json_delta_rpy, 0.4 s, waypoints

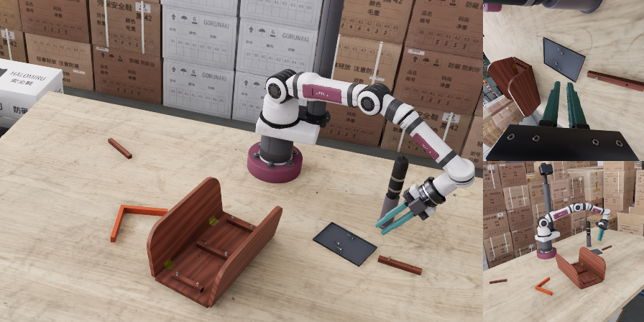R 295 342 102, 16 -62 -77, 29 77 -57, 13. Camera 1606 226 1195, -79 -16 -59, -25 97 7

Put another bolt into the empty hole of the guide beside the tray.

{"arm": {"position": {"x": -9.9, "y": -16.8, "z": -10.8}, "rotation": {"roll": 9.0, "pitch": -8.6, "yaw": -27.0}}}
